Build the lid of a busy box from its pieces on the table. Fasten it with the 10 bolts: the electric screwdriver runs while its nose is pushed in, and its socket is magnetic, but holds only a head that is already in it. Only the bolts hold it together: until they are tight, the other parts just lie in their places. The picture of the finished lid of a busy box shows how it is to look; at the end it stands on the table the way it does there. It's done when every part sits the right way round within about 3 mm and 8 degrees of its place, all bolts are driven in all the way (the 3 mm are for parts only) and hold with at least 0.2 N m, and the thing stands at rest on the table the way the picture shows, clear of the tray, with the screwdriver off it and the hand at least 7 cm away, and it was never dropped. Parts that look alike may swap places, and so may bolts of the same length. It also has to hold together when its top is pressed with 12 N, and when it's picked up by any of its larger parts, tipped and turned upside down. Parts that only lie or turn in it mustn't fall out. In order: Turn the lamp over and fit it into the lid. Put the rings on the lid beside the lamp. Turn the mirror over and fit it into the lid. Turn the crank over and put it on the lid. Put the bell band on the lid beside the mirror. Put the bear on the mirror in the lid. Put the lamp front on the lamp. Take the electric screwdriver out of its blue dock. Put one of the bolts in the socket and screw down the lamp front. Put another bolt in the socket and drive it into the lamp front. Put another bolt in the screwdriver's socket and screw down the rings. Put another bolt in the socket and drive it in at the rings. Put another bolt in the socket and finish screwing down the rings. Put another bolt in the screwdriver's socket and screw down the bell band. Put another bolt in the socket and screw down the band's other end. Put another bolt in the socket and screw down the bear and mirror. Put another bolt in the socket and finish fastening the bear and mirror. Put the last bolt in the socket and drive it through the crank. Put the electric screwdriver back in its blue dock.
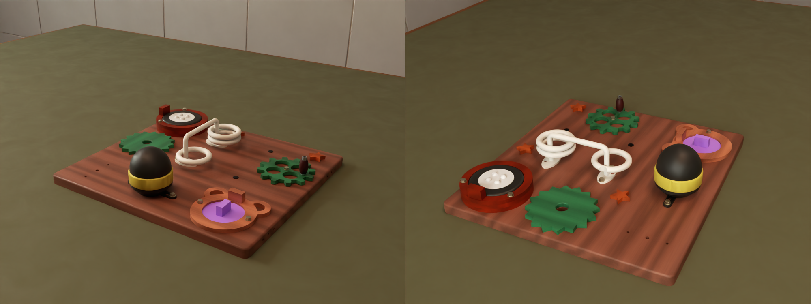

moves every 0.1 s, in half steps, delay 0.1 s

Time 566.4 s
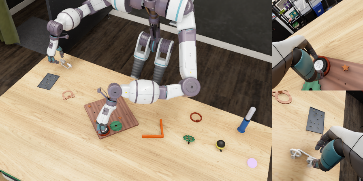C547 R376831637521593530443536426035t521530653i530585654m506586655e426781743 L469839489499600499533501594029t521476653i522407654m508445584e595788531

L500504500500490500500t501496500i500504500m500500499
L500502500500488500500
L500502500500488500500
L500504500500488498500
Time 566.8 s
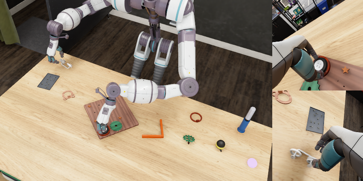C547 R376831637521593530443536426035t521530653i530585654m506586655e426781743 L469838489499600499526501597028t521475653i522408655m508445583e592789532

L500504500500490498500t501496499i501505499
L502504500500492500500
Le498498498
L502504500500498500500
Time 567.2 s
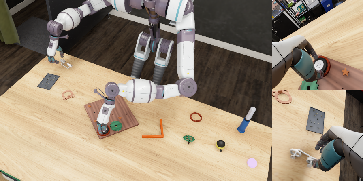C547 R376831637521593530443536426035t521530653i530585654m506586655e426781743 L470838489499600499520501598026t521474653i522409654m508445583e591790533

hold
L500504500t500498500i500503500m500500501
Lt500503501i499498501m500501505
Lt500509501i499493501m500500507
Lt500510500i499491500m500500508
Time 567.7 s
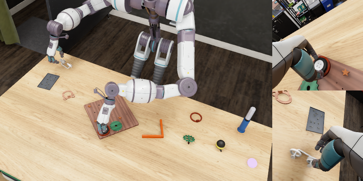C547 R376831637521593530443536426035t521530653i530585654m506586655e426781743 L470838489499600499519501598030t521477653i522407655m508446587e590790532

Lt500508500i500492500
Lm500500503
Lt500501500i500499500
hold
L500496500
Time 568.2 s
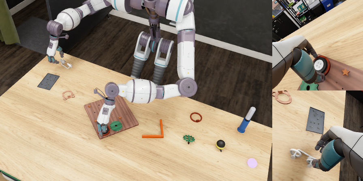C547 R376831637521593530443536426035t521530653i530585654m506586655e426781743 L470839489500600499519501598042t521485653i521399655m508446593e590790532

L500492500
L500488500
L500488500
L498490500
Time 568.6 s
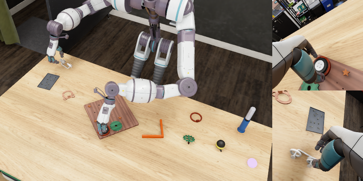C547 R376831637521593530443536426035t521530653i530585654m506586655e426781743 L470837489500600499519501598041t521485653i521399655m508446593e590789532

L498494500
hold
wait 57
L500500500500502500500
L500500500500506500500
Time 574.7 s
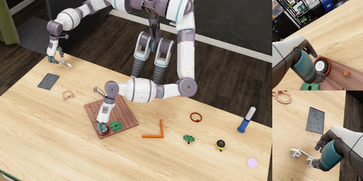C547 R376831637521593530443536426035t521530653i530585654m506586655e426781743 L469836489500600499519501598041t521485653i521399655m508446593e590789532

L500500500500514500500
L500500500500522500500
L502500500500528500500
L502500498500530500500
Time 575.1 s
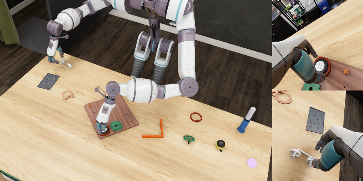C547 R376831637521593530443536426035t521530653i530585654m506586655e426781743 L469836489500600499528501596041t521485653i521399655m508446593e592788531

L502504498500524500500e524484489
L500508500500516500500
L502510500
L500510500
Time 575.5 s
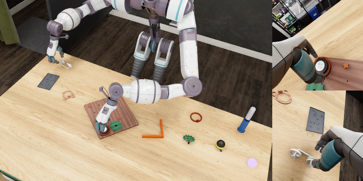C547 R376831637521593530443536426035t521530653i530585654m506586655e426782743 L470837489500600499545501589041t521485653i521399655m508446593e597785529

L500510500
hold
hold
L500502500
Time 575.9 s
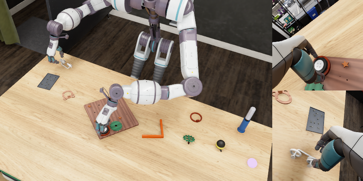C547 R376831637521593530443536426035t521530653i530585654m506586655e426782743 L470839489500600499545501589041t521485653i521399655m508446593e597786530

hold
hold
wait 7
Lt500496500i500503500
L500498500502502500500t500495500i500505500
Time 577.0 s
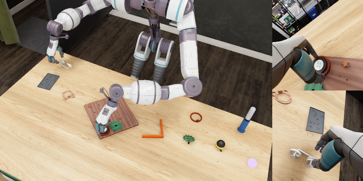C547 R376831637521593530443536426035t521530653i530585654m506586655e426782743 L470839489500600499545501589041t521484653i521400655m508446593e597786530

Lt500495500i500505500
Lt500496500i500505500
L500502502500500502500t500496500i500505500
Li500501500
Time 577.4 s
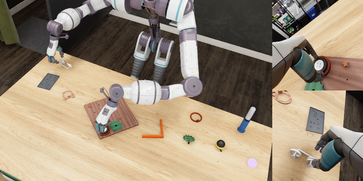C547 R376831637521593530443536426035t521530653i530585654m506586655e426782743 L470839489500600500545500589033t521479653i521405655m508446593e597786530

Lt500496500
L500500500500502500500t501498500i501505500m500500499
Lt501497499i501507499m500500496
L498500500500506500500
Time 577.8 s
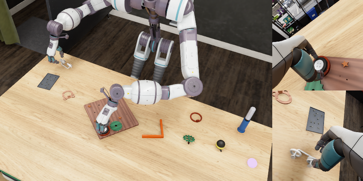C547 R376831637521593530443536426035t521530653i530585654m506586655e426782743 L470839489499600499546501589030t521477653i522406655m508446592e598786530

L498502500500508500500t500496499i500506499m500500496
L500502500500510500500m500500496
L500502500500510500500t500497500m500500496
L500502500500510500500m500500496
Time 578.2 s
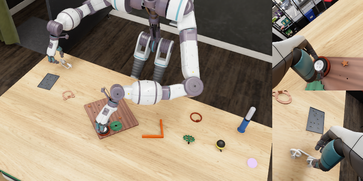C547 R376831637521593530443536426035t521530653i530585654m506586655e426782743 L469838489499600499550501587027t522475652i522409654m508446587e599785529

L500502500502508500500t500497500i500504500
L502504500502508500500
L502504498500508500500t500497500
Lt500497500i501504500
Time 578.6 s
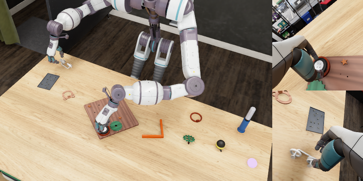C547 R376831637521593530443536426035t521530653i530585654m506586655e426782743 L469838489499600499555501583024t522473653i522411654m509446583e600784529

hold
L500504500502502498500t500497500i501504500
Lt499498500i500503500
Lt499504500i499497500m500500504
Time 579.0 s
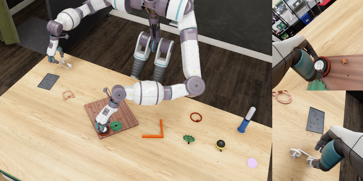C547 R376831637521593530443536426035t521530653i530585654m506586655e426782743 L469838489499600500558501582022t522471653i522412655m509446583e600783528

L500506502500500500500t499510501i499490500m500500507
Lt499512501i499488500m500500508
Lt500511500i499489500m500500506
L500500498t500505500
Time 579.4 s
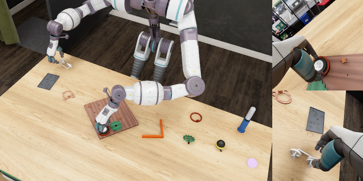C547 R376831637521593530443536426035t521530653i530585654m506586655e426782743 L469839489499600500558501582037t521482654i521402655m509446591e600784528

Li500499500
hold
L500498500t500499500
L500494500
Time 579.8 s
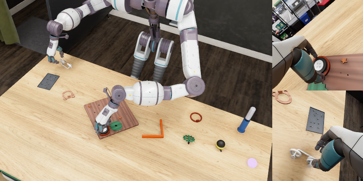C547 R376831637521593530443536426035t521530653i530585654m506586655e426782743 L469839489499600500558501582042t521485654i521399655m509446593e600784528

L500488500
L500486500
L500490500
hold
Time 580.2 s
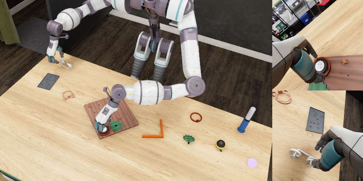C547 R376831637521593530443536426035t521530653i530585654m506586655e426782743 L469836489499600500558501582041t521484654i521399655m509446593e600783528

hold
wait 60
L500498500500496500500
L500498500500492500500
L500500500500488500500
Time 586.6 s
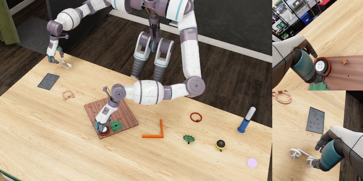C547 R376831637521593530443536426035t521530653i530585654m506586655e426782743 L469836489499600500556501583041t521484654i521399655m509446593e600783528

L500502500500482500500e488506502
L500504500498482500500
L500508500498488500500
L500510500500494498500
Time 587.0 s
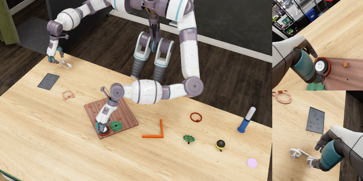C547 R376831637521593530443536426035t521530653i530585654m506586655e426782743 L469837489499600499546501589041t521484654i521399655m509446593e598785529

L500510500
L500508500
L500508500
hold
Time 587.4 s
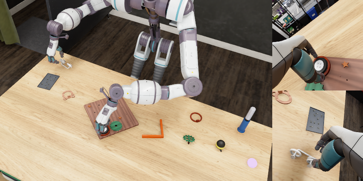C547 R376831637521593530443536426035t521531653i530585654m506586655e426782743 L469839489500600499545500589041t521484654i521399655m509446593e597786529

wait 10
Lt500499500i500502500
Lt500496500i500505500
hold
Lt500496500i500505500
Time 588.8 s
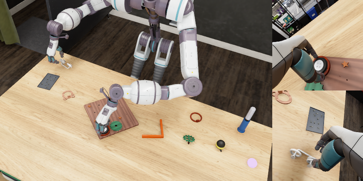C547 R376831637521593530443536426035t521530653i530585654m506586655e426782743 L469839489500600499545500589036t521482654i521403655m509446593e597786529

Lt500496500i501506500
Lt500496500i501506500
Lt500496500i500501500
Lt500499499i500503499
L502500500500502500500t501496499i501506499m500500497
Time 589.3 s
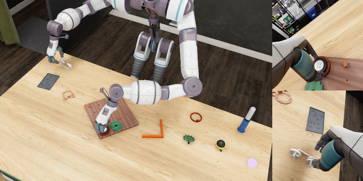C547 R376831637521593530443536426035t521530653i530585654m506586655e426782743 L469839489500600499545501589032t521478653i521405655m509446593e597786529

L500500500500506500500m500501496
L500500500500508500500m500501496
L500502500500510500500t500496500i500504500m500500496
L500502500500510500500i500504500m500500496
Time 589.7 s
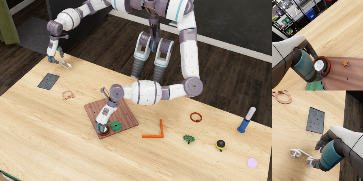C547 R376831637521593530443536426035t521530653i530585654m506586655e426782743 L469838489500600499550501587028t522476653i522409654m509447588e598785529

L500502500500510500500m500500496
L500502500500510502500m500499497
Li501504499m500499498
L502504500502504500500t500496499i501506499
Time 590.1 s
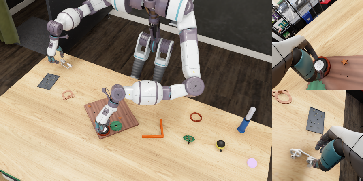C547 R376831637521593530443536426035t521530653i530585654m506586655e426782743 L469838489499600499555501584027t522475653i522410654m509446584e600784529

hold
hold
Lt500501500i500500501m500500502
Lt500507501i500493501m500500506
Lt499511501i499489500m500499508
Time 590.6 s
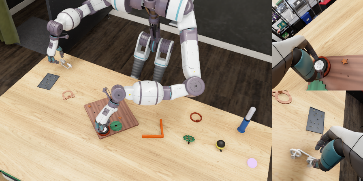C547 R376831637521593530443536426035t521530653i530585654m506586655e426782743 L469838489499600499556501583024t522473652i522411654m509446584e600784528

Lt500510501i499488500m500500507
Li499492500
Lt500502500i500498500
hold
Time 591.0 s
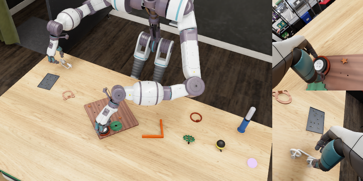C547 R376831637521593530443536426035t521530653i530585654m506586655e426782743 L470839489499600500556501583042t521484654i521398655m509446593e600784528

hold
L500496500i500501500
L500490500
L500488500
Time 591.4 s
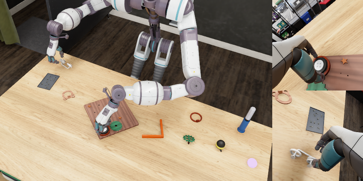C547 R376831637521593530443536426035t521530653i530585654m506586655e426782743 L470838489500600500556501583041t521484653i521400655m509446593e600784528

L500488500
hold
L500496500
hold
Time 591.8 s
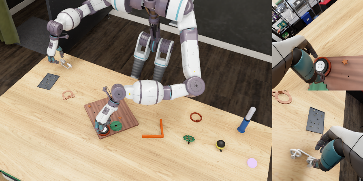C547 R376831637521593530443536426035t521530653i530585654m506586655e426782743 L470836489499600500556501583041t521484653i521400655m509446593e600783528

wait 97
R502500502500502500500
R504500506
R506502510
R507508516
R507516516500502500500
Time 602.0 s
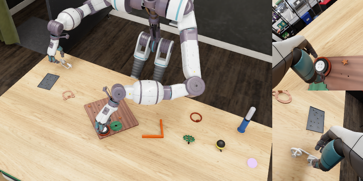C547 R376832638521593530442536427035t521531653i530585654m506586655e428782743 L470836489499600500556501583041t521484653i521400655m509446593e600783528

R508524512
R504522506
R504518504
R502510504
